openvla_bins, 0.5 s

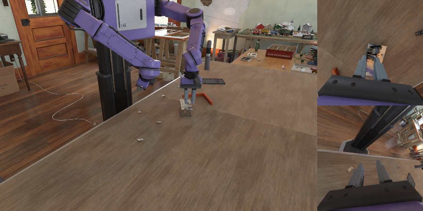R -80 -100 1043, -22 23 95, 36 -88 30, 37. L 150 -23 1062, 0 90 45, -100 -1 3, 23. Base. Camera 524, 0 -89 -45

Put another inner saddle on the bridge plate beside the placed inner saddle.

125 155 143 73 110 87 100 128 128 128 128 128 128 0 128 128 128
